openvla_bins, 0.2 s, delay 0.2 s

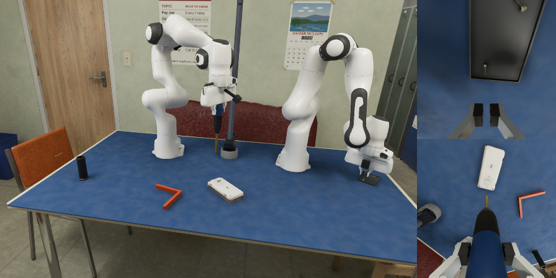R 43 -122 1185, -2 93 36, -64 26 -72, 37. L 763 166 1347, -4 93 37, 74 27 -61, 8. Camera 681, 2 -93 -36

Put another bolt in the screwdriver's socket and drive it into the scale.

128 128 128 128 128 128 86 128 134 131 128 128 128 28
